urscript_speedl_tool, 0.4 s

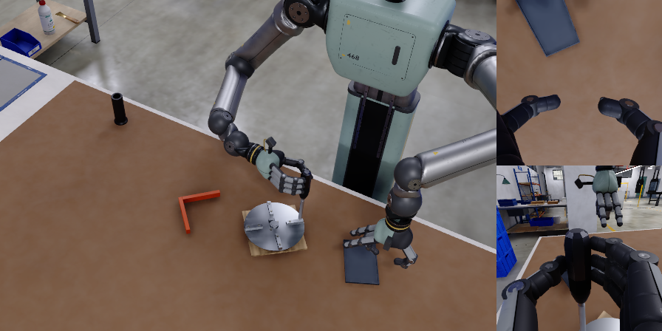R 184 1268 1135, 81 3 -58, -58 -4 -81, 23, tips 0 -21 145, 23 19 146, 0 19 146, -23 18 147. L 384 1290 889, 0 100 0, 86 -1 -51, 40, tips 0 30 129, 23 -102 129, 0 -28 131, -23 -103 129. Base. Camera 1477, 2 73 68, 100 -2 0

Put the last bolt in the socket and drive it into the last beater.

speedl(in_tool([-0.020, -0.001, 0.001, 0.00, 0.00, 0.00]), a=5) # right
rq_move(240) # right
set_thumb([0.000, 0.000, 0.000]) # right
set_index([0.000, 0.000, 0.000]) # right
set_middle([0.000, 0.000, 0.000]) # right
set_ring([0.000, 0.000, 0.000]) # right
speedl(in_tool([0.000, 0.000, 0.000, 0.00, 0.00, 0.00]), a=5) # left
rq_move(173) # left
set_thumb([0.000, 0.000, 0.000]) # left
set_index([0.000, 0.000, 0.000]) # left
set_middle([0.000, 0.000, 0.000]) # left
set_ring([0.000, 0.000, 0.000]) # left
set_base([0.000, 0.000, 0.000])
